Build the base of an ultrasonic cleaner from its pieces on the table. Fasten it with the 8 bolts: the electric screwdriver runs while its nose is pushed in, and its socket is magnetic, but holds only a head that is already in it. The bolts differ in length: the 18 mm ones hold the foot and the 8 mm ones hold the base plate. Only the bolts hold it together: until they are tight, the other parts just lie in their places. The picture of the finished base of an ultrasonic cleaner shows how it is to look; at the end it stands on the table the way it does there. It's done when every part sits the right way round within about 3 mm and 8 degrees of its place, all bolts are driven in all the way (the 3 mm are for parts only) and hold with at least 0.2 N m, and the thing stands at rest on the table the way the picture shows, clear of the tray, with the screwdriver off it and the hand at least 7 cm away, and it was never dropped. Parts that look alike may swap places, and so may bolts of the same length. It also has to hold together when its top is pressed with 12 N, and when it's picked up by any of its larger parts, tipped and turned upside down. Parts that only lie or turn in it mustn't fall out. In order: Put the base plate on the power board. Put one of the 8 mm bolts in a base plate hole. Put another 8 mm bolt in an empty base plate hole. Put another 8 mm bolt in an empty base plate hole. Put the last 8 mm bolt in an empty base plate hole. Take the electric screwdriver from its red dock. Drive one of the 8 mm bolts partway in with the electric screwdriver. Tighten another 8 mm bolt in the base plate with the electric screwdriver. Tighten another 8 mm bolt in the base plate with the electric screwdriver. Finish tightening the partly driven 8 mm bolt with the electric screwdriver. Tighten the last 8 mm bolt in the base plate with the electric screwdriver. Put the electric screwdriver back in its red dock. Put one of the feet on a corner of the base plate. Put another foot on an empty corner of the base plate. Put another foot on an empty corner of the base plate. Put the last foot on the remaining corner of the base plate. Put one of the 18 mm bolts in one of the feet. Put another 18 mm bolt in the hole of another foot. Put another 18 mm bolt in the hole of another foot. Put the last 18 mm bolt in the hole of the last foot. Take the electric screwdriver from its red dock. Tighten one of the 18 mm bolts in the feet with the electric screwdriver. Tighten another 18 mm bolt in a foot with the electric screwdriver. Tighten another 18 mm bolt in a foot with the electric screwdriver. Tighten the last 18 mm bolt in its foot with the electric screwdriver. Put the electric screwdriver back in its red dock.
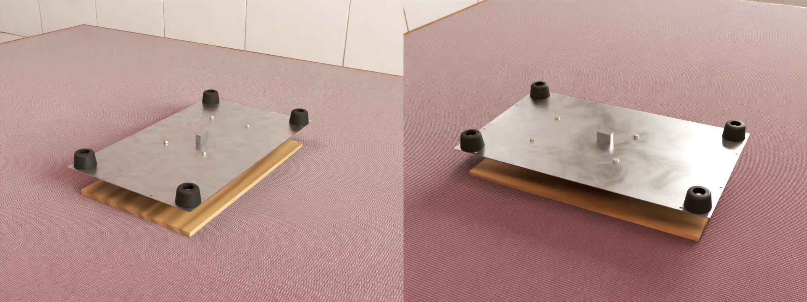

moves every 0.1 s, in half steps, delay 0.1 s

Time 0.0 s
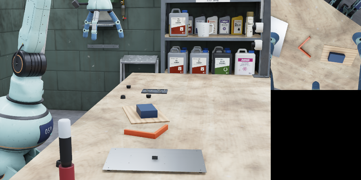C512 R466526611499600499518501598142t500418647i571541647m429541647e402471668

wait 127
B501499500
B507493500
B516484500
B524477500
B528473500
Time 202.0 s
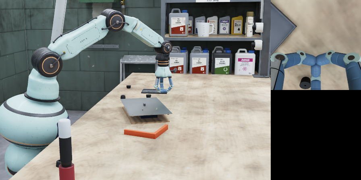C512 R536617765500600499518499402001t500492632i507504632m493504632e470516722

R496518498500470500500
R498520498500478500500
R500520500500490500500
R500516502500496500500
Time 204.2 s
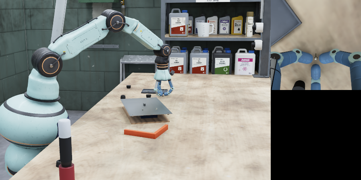C512 R535619765502600502525501403014t500485633i513507633m487508633e470515721

R494486496514548491500
R494486494518558491500
R494488494520562493500
R492490494524564497500
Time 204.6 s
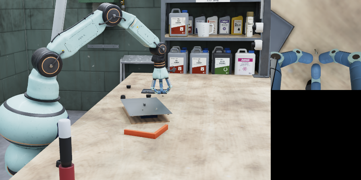C512 R534616765511599512484513402014t500485633i513507633m487507633e466506717

R492492494524562497500
R492492494522556499500
R494492496520546501500
R498494498514532501500
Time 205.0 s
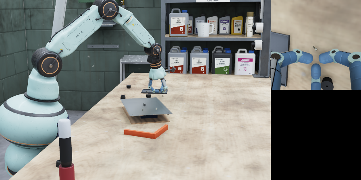C512 R532614764520595523444530423013t500485633i513507633m487508633e463500712

R498496498510520500500
R498498500504510500500
hold
R500502500
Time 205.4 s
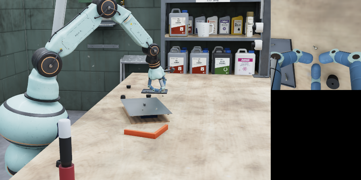C512 R532614764522595524439532428013t500485633i513507633m487507633e462499712

hold
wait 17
R504506502500498500500
R508512504
R514520507500496500500
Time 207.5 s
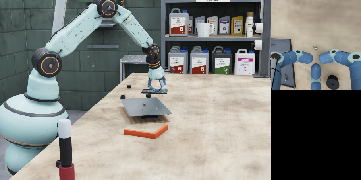C512 R533615764521595524440532427013t500485633i513507633m487508633e463501712

R516524507502494500500
R512528505
R508522504500498500500
R502516502
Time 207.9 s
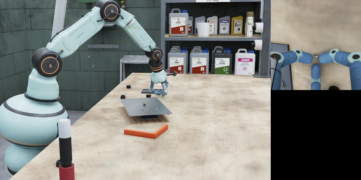C512 R535620765520595525442532425013t500485633i513507633m487508633e467505714

R502508500
R500504500
Rm499501500
Ri501501500
hold
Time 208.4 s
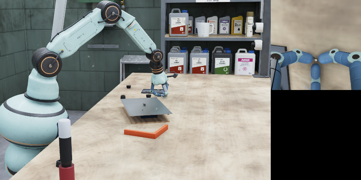C512 R536621765520595525442532425013t500485633i513507632m487507632e467506714

hold
Rt500505500i497499501m503499501
hold
Rt500505500i496498501m504498501
Rt500505500i496498501m504498501
Rt500505500i496498500m504498500
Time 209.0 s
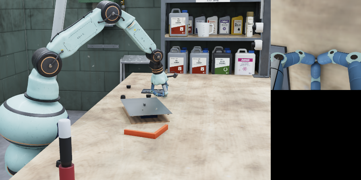C512 R536621765520595525442532425005t500490633i509505632m490505632e467506714

Rt500500499i496498500m504498500
Rt500501499i499499499m502499499
Rt500503498i496498497m504498497
hold
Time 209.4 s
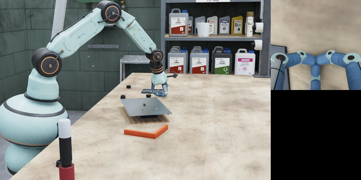C512 R536621765520595525442532425001t500492632i508504633m492504633e467506714

hold
Rt500502499m504498497
hold
hold
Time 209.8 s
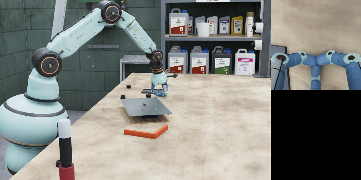C512 R536621765520595525442532425000t500493632i508504633m492504633e467506714

hold
Rt500501500
hold
Ri496498497
hold
Rm505498496
R500502502
R500500502
R500494500
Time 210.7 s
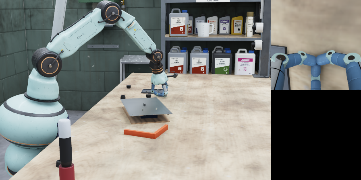C512 R536621765520595525442532425000t500493632i507504633m492504633e467506714

R498490500
R498482500
R500478500
R500478500
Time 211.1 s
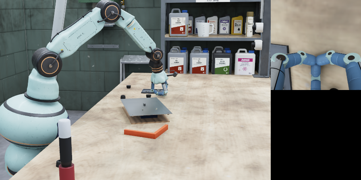C512 R535618765520595525442532425000t500492633i507504632m493504632e466504713

R500484500m504498497
R500490500i497498498
hold
hold
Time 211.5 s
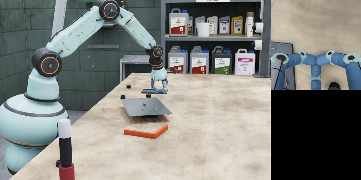C512 R535615765520595525442532425000t500492633i507504632m493504632e465503713

hold
hold
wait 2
R498494494
R493488486
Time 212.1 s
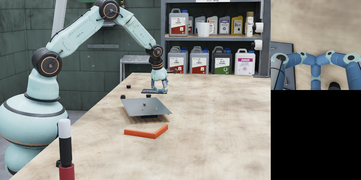C512 R535615765520595525442532425000t500492633i507504632m493504632e464502712

R487480473498502502500
R480472457496502504500m503498498
R475466439494502506500
R469464425492504506500
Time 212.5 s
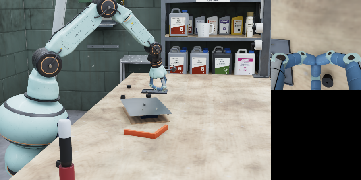C512 R531609756518596523440529425000t500492633i507504632m493504632e460496707

R466468421492504506500
R466468415492504508500
R466474415492504508500
R466478415492504508500t500502498
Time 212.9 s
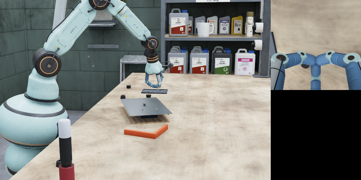C512 R525603740515597518437523426000t500492633i507504632m493504632e453487698

R466484417490504508500
R466488413490504508500
R464494414490504508500i498498498
R464498412490504508500
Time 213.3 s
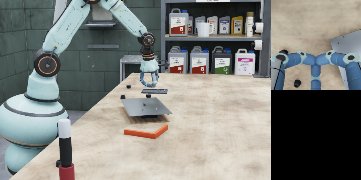C512 R516600719509599511433514427000t500492633i507504632m493504632e446482692

R466500411490504506500
R466500411490504506500
R466500413492506508500
R466504413492506508500
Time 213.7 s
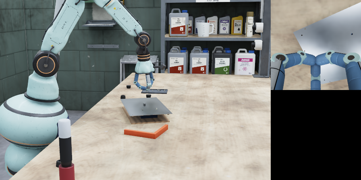C512 R509600702505600506431508428000t500492633i507503632m493504632e441479686

R468510421490504506500
R475512435492502504500t500503498
R482512455494502504500
R489512472i498499499
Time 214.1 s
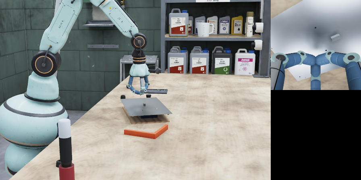C512 R502602685501600501428501430000t500492633i507503632m493504632e440478683

R493508486
R498504496498500500500m502498498
R500500500
hold
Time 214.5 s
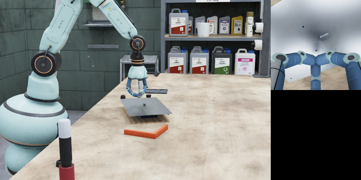C512 R501603683500600500428500430000t500492633i507503632m493503632e440478683

hold
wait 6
R500502500
R500508498
R498514496
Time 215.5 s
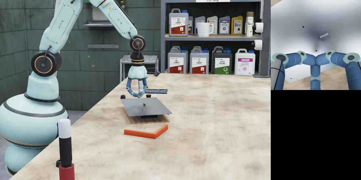C512 R501603683500600499428500430000t500492633i507503632m493503632e440479683

R494520496
R494522498
R496522498
R498516498
